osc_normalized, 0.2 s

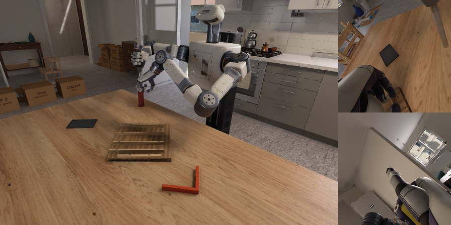R 430 -156 374, -14 97 19, 95 8 29, 0, tips 66 94 80, 21 36 78, 5 36 78, -11 36 77, -29 45 75. L 493 -64 188, 0 0 -100, -77 64 0, 3, tips 17 -34 106, 18 -60 108, 6 -43 75, -10 -40 66, -21 -39 59. Base. Camera 1024 837 564, -55 -71 -43, -79 61 1

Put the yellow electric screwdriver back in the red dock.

[0.000, 0.000, 0.000, 0.000, 0.000, 0.000, 1.00, 0.000, 0.000, 0.000, 0.000, 0.000, 0.000, 0.000, 0.000, 0.000, 0.000, 0.000, 0.000, 0.000, 0.000, 0.000, 0.000, 0.000, 0.000, 0.000, 0.000, 0.000, 0.94, 0.000, 0.000, 0.000, 0.000, 0.000, 0.000, 0.000, 0.000, 0.000, 0.000, 0.000, 0.000, 0.000, 0.000, 0.000, 0.005, -0.016, -0.164]
